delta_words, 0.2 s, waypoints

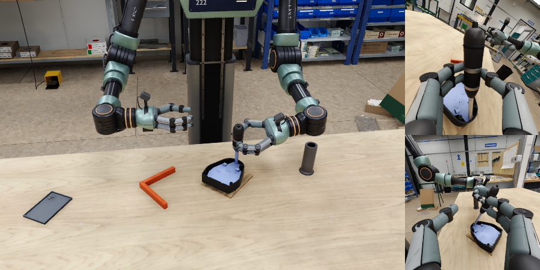R -45 498 924, 100 0 10, 10 2 -99, 52, tips 0 -35 146, 12 34 147, -12 34 147. L 109 557 884, -97 17 -18, -24 -41 88, 24, tips 0 21 145, 12 -21 145, -12 -20 146. Base. Camera 720, 0 52 85, 100 0 0

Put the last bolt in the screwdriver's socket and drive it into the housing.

R away 1 open 1t500500500i500500500m500500500 L right 1 up 7 near 1 tipaway 0 close 15t500472487i500521492m500524490 B500500500
